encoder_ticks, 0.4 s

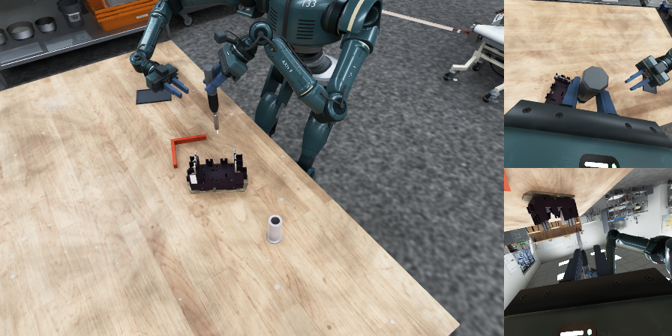R joints 73 63 -96 83 -9 65 71, 469 -209 946, 1 98 -21, -100 1 0, 22. L joints 61 11 -40 107 44 -94 21, 522 -19 1083, 55 -48 -69, -65 -76 1, 29. Torso joints 374. Base. Camera 1113 580 1654, -53 -40 -75, -60 80 0
2880,2766,959,2996,1944,2789,2860,22,2742,2174,1597,3265,2547,976,2290,29,374,0,0,2048

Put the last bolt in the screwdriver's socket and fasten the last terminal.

2925,2887,983,3005,1927,2915,2908,22,2704,2268,1664,3309,2608,984,2230,0,374,0,0,2048
